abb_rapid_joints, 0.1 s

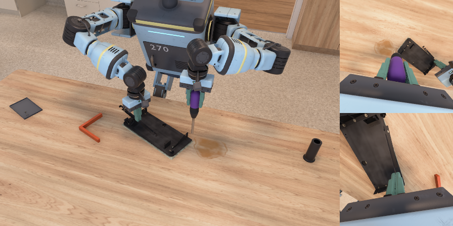R joints 129 14 -114 99 -82 68 20, 469 -26 103, 1 1 -100, 87 -49 0, 0. L joints 125 44 -80 102 -81 103 -120, 498 222 271, 0 0 -100, 0 -100 0, 34. Torso joints 396. Base. Camera 1341 382 942, -73 -22 -65, -30 95 1
T_ROB_R: MoveAbsJ [129.3,13.9,-113.8,98.7,-81.9,67.6,20.2], vmax, fine, tool0;
T_ROB_R: g_MoveTo 0.0;
T_ROB_L: MoveAbsJ [125.0,44.3,-80.5,102.3,-81.2,103.1,-120.4], vmax, fine, tool0;
T_ROB_L: g_MoveTo 34.4;
Set_torso [395.9];
Set_base [0.0,0.0,0.0];

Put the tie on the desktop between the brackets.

T_ROB_R: MoveAbsJ [130.9,9.6,-111.5,100.0,-80.3,68.7,29.2], vmax, fine, tool0;
T_ROB_L: MoveAbsJ [125.1,44.4,-80.3,102.5,-81.2,103.0,-120.4], vmax, fine, tool0;
T_ROB_L: g_MoveTo 25.3;
